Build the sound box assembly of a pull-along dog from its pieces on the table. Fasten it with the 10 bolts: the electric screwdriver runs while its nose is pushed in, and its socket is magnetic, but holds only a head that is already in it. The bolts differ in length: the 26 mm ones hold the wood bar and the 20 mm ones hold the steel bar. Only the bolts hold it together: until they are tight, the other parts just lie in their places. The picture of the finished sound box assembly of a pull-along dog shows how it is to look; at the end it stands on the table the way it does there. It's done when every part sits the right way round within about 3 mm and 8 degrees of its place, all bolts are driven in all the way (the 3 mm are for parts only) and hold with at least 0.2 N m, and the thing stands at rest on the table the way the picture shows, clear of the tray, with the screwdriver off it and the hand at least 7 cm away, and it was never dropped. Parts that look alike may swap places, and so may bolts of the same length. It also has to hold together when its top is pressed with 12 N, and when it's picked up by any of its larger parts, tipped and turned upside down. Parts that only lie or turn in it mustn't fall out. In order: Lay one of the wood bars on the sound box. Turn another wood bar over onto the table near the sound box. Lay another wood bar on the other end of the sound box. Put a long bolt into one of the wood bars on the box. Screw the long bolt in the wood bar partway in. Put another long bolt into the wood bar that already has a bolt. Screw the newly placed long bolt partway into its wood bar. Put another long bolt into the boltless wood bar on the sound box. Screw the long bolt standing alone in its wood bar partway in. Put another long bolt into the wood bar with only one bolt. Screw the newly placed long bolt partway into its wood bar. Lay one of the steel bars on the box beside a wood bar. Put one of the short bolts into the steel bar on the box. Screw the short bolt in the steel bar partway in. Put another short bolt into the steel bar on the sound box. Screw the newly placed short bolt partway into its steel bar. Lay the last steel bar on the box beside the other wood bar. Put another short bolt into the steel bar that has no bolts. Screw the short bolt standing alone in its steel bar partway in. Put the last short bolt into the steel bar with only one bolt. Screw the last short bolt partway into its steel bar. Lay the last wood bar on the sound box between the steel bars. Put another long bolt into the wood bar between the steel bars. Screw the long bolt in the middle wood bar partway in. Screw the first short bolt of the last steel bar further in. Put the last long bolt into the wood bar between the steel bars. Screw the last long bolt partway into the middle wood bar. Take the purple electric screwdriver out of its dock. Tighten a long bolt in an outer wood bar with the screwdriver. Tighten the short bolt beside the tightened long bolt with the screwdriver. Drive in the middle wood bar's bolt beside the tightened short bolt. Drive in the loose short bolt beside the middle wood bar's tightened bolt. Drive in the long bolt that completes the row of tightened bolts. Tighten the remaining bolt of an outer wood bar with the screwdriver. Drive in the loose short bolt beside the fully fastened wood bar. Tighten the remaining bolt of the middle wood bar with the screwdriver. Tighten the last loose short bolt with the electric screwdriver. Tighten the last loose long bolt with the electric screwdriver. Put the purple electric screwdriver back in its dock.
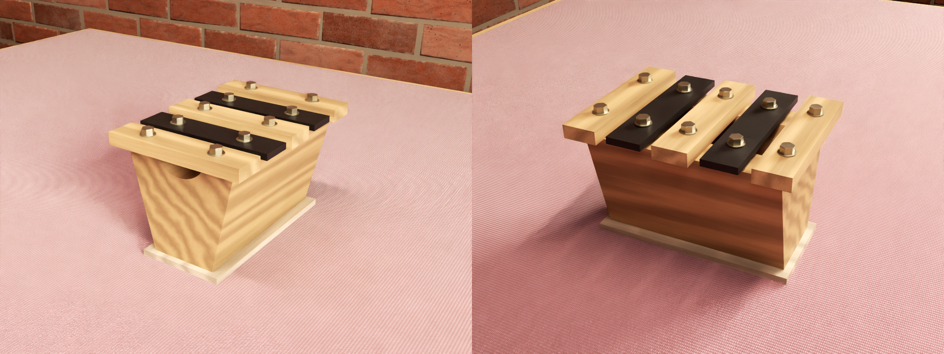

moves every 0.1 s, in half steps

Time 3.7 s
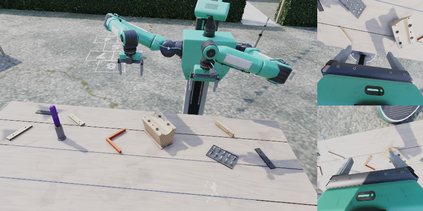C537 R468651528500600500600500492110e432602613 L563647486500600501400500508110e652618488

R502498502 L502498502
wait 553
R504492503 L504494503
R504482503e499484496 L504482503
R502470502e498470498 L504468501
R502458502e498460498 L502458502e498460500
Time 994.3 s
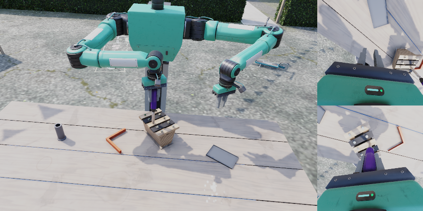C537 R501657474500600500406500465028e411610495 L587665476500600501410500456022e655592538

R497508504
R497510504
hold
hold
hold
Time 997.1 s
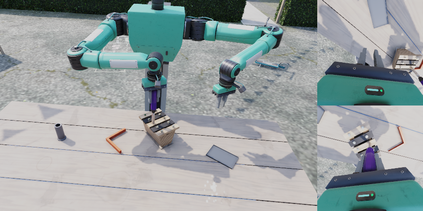C537 R501659474500600500406500465028e411612495 L587665476500600501410500456022e655592538

R498494502
R499488504
R499486504
R499480504
R500474502496500499500
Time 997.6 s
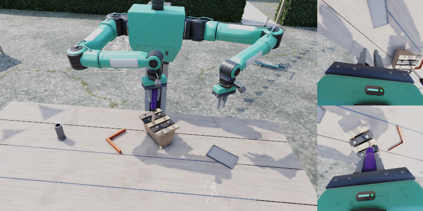C537 R502656474500600500406500465028e411610495 L587665476500600501410500456022e655592538

R505478497490500498500
R514486489485500495500
R517496485483500493500
R512504490489500494500
R504508499494500497500
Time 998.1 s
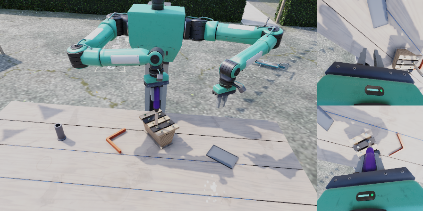C537 R505654471504599489406500465028e412609495 L588665476500600501410500456022e655592538

R500504502
hold
hold
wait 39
R498498502
R498500500
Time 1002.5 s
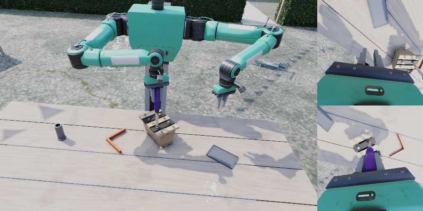C537 R505656471504599488406500465028e412610495 L587665476500600501410500456022e655592538

R500502500
R500502502
R500502502
R498502502
hold
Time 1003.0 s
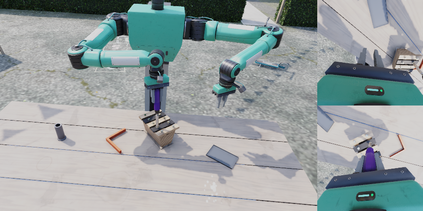C537 R506656471505599488406500465028e412610495 L587665476500600501410500456022e655592538

R498502500
hold
R500500498
R500500498
R501502496502500500500
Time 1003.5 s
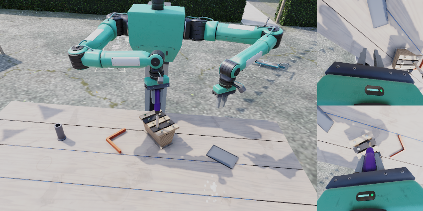C537 R506657470504599489406500465028e412610494 L587665476500600501410500456022e655592538

R501498494504500501500
R502498492506500503500
R502498492507500503500
R502498492507500503500
R502498492507500503500
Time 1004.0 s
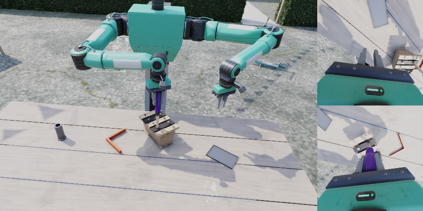C537 R507657467501600496406500465028e416610493 L588665476500600501410500456022e655592538

R502496492507500503500
hold
R498496500502500500500
hold
hold
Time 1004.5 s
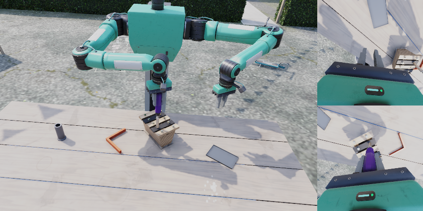C537 R507657466500600500406500465028e418610493 L587665476500600501410500456022e655592538

hold
R498498502
R498502502
R497508504
R497512504
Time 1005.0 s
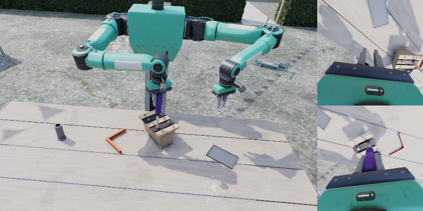C537 R507658466500600499406500465028e418610493 L587665476500600501410500456022e655592538

hold
hold
R498506502
R498508502
hold
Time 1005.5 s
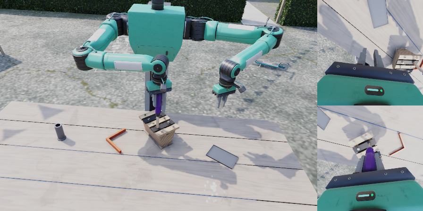C537 R507658466500600500406500465028e418611493 L587665476500600501410500456022e655592538

R498508502
hold
R497508504
hold
R498508502
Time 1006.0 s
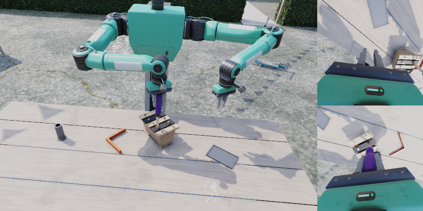C537 R507659466500600499406500465028e418611493 L587665476500600501410500456022e655592538

hold
R498508502
hold
hold
R497508504
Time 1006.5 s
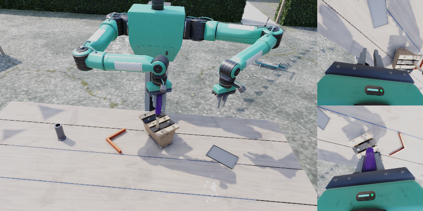C537 R507659466500600500406500465028e418611493 L587665476500600501410500456022e655592538

hold
hold
R498508502
hold
hold
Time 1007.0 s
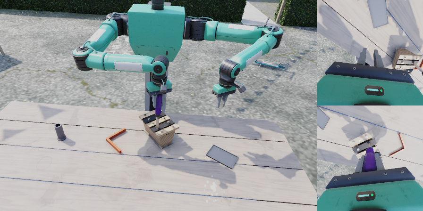C537 R507660466500600499407500464029e418611493 L587665476500600501410500456022e655592538

hold
R498508502
hold
R498510502
hold
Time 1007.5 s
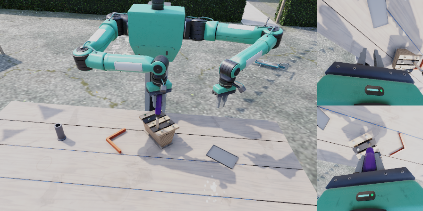C537 R507660466500600499406500465029e418611493 L587665476500600501410500456022e655592538

hold
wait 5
R498506502
R498496502
R498488502500500502500
R497486504
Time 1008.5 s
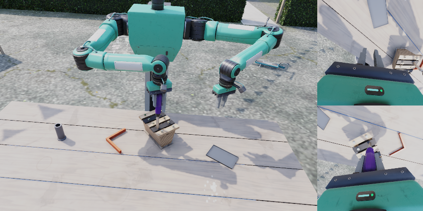C537 R507658466500600500406500465029e418611493 L588665476500600501410500456022e655592538

R497482504
R499476504496500499500
R504476501492500498500
R512480490487500495500
R517484485483500493500
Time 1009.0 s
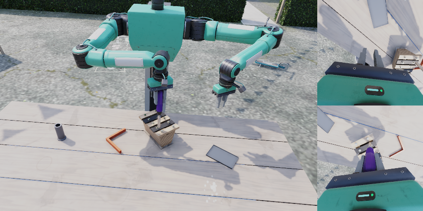C537 R509654464502600492406499465029e418608493 L587665476500600501410500456022e655592538

R514496489487500493500
R507504495493500497500
hold
hold
R497496504
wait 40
R500498502
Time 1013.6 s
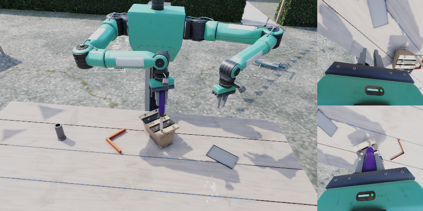C537 R511655463504599488406500465029e419608493 L587665476500600501410500456022e655592538

R500502500
R500502500
R498502500
hold
R498500502
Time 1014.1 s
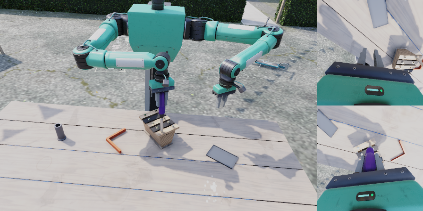C537 R511656462504599488406500465029e419609493 L587665476500600501410500456022e655592538

hold
R498500500
R498500498
R498500498
R500502498502500500500
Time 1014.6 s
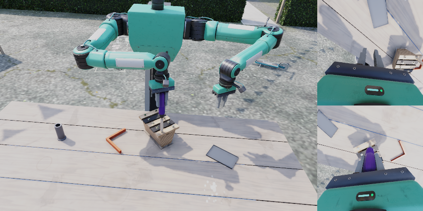C537 R511656461505599488406500465029e419609493 L587665476500600501410500456022e655592538

R501500496
R503502494506500503500
R503502493507500503500
R503502493507500503500
R503502493510500502500
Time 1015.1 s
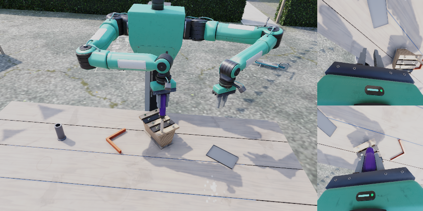C537 R513656459502600494406500465029e423609492 L588665476500600501410500456022e655592538

R502502490510500502500
R502498492508500502500
hold
hold
hold
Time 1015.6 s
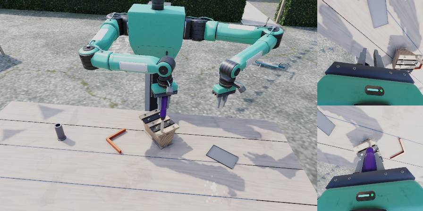C537 R513657457500600499406500465029e426609491 L587665476500600501410500456022e655592538

hold
R500500502500500500500
R500502502
R497506504
hold
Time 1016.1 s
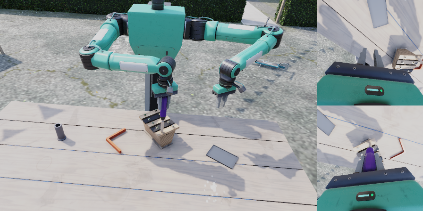C537 R513657458500600499406499465029e426609491 L588665476500600501410500456022e655592538

R498506502
R498506502
hold
R498506502
R498508502
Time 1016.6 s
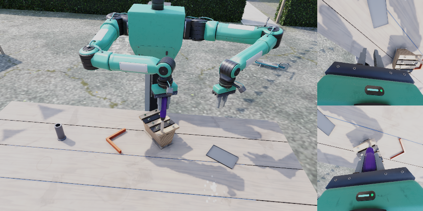C537 R513657457500600499406500465029e426609491 L587665476500600501410500456022e655592538

hold
hold
R498508502
hold
hold
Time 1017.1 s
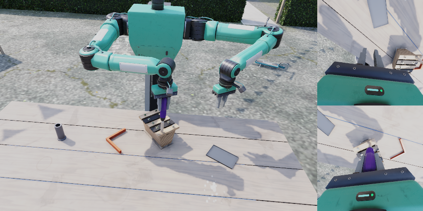C537 R513658457500600499406500465029e426609491 L587665476500600501410500456022e655592538

R497506504
R497508504
hold
hold
R498508502
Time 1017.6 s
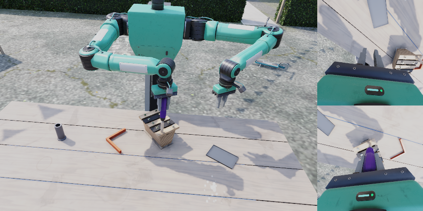C537 R513658458500600499406500465029e426610491 L587665476500600501410500456022e655592538

hold
hold
R498508502
hold
hold
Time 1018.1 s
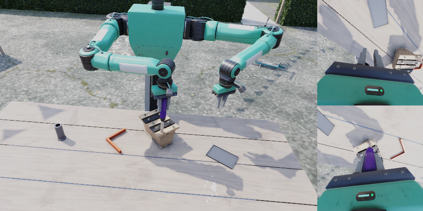C537 R513659457500600499406500465029e426610491 L587665476500600501410500456022e655592538

R498508502
hold
hold
R499508504
hold
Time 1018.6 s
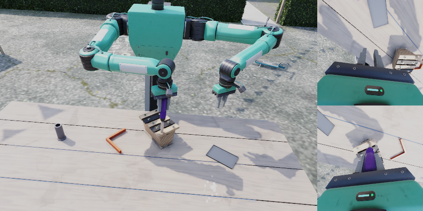C537 R513659457500600499406500465029e426610491 L587665476500600501410500456022e655592538

hold
R498508502
hold
hold
Re500486498
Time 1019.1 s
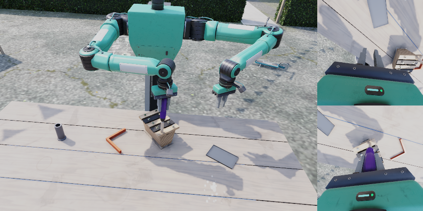C537 R513659457500600499406500465029e426610491 L587665476500600501410500456022e655592538

hold
R497504504
R497496504
R497490504
R497488504
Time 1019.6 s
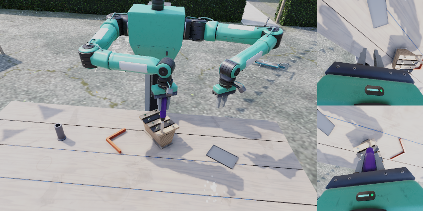C537 R513658457500600499406500465029e426607491 L588665476500600501410500456022e655592538

R501482506
R506470511498500500500
R519468528494500497500
R532480545491500496500
R542490555489500496500
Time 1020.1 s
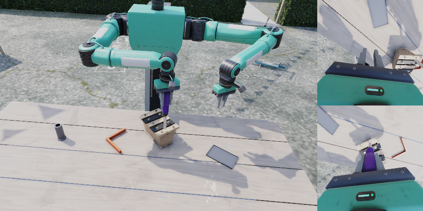C537 R517653463502600495406500465029e427604491 L587665476500600501410500456022e655592538

R544494555489500496500
R538498546491500496500
R525506531494500497500
R511508516
hold
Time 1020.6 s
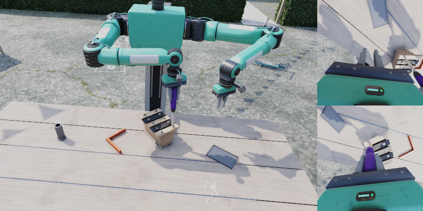C537 R526654472504599488406500465029e431605490 L588665476500600501410500456022e655592538

hold
R497496504
hold
R499496504498500500500
hold
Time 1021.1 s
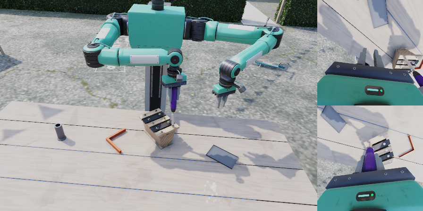C537 R526655473504599488406500465029e431605490 L587665476500600501410500456022e655592538

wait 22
R498496502
hold
hold
hold
hold
hold
hold
hold
hold
hold
hold
hold
hold
hold
R497498504
R497500504500500498500
R498500502
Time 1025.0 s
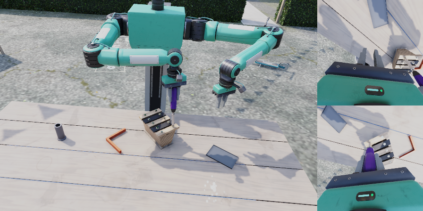C537 R526655472505599488406501465029e431605490 L587665476500600501410500456022e655592538

R500500502
R500502502
R500502502
R500500502
hold
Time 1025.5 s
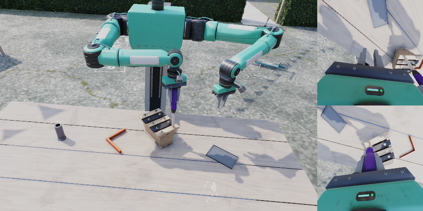C537 R527656472505599488406500465029e431606490 L587665476500600501410500456022e655592538

R500500502
R500500500
R500500498
R501500496502500498500
R501500496502500500500
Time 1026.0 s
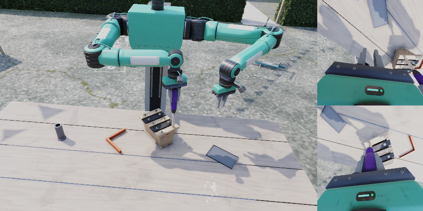C537 R527656471504599490406500465029e432606490 L587665476500600501410500456022e655592538

R503502494504500501500
R502502490508500502500
R502502490508500502500
R502502492508500502500
R502502492508500502500
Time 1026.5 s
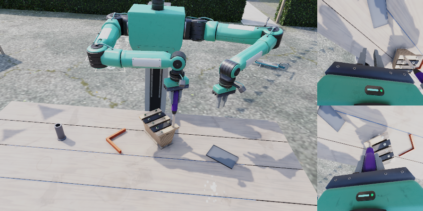C537 R528656469501600497406500465029e436606490 L587665476500600501410500456022e655592538

R502504492508500502500
hold
hold
hold
hold
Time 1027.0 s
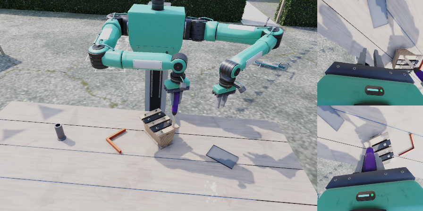C537 R528657468501600500406500465029e437606490 L587665476500600501410500456022e655592538

hold
R499498504
R499502504
R499504504
R498506502
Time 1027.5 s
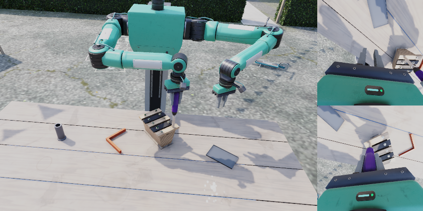C537 R528657468500600499406500465029e437607490 L587665476500600501410500456022e655592538

R498506502
R498506502
R500506502
R500508502
hold
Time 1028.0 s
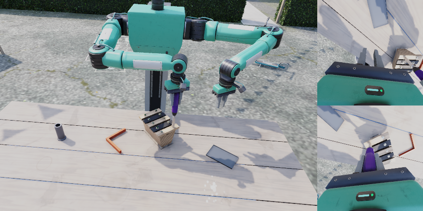C537 R528658468500600499406500465029e438607490 L587665476500600501410500456022e655592538

R497506504
R497506504
R498508502
hold
R500508502
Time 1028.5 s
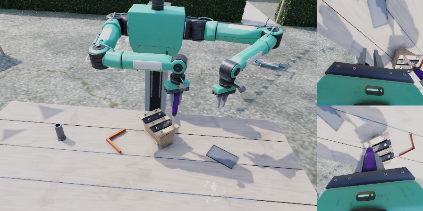C537 R528658468501600499406500465029e437607490 L587665476500600501410500456022e655592538

hold
hold
R497508504
hold
hold
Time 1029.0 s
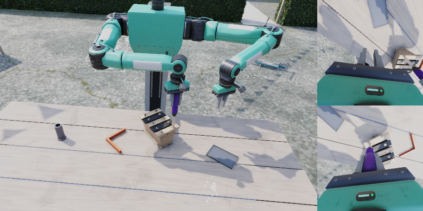C537 R528658468501600499406500465029e437607490 L587665476500600501410500456022e655592538

R498508502
hold
hold
R500508502
hold
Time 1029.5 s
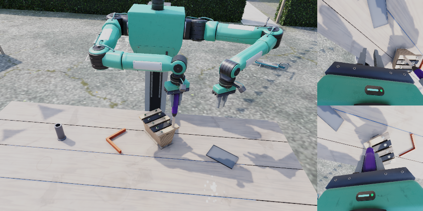C537 R528659468500600499406500465029e437608490 L587665476500600501410500456022e655592538

hold
R497508504
hold
R498508502
hold
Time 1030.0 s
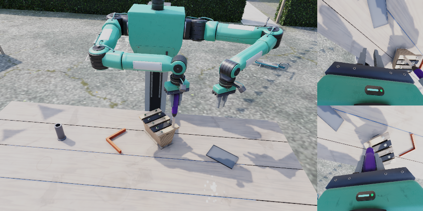C537 R528659468501600499406500465029e437608490 L587665476500600501410500456022e655592538

hold
hold
hold
hold
Re502488498
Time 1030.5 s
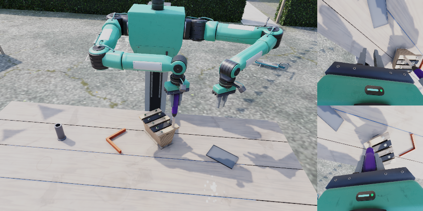C537 R528659468501600499406500465029e437608490 L587665476500600501410500456022e655592538

hold
hold
hold
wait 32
R499502504
R499492504
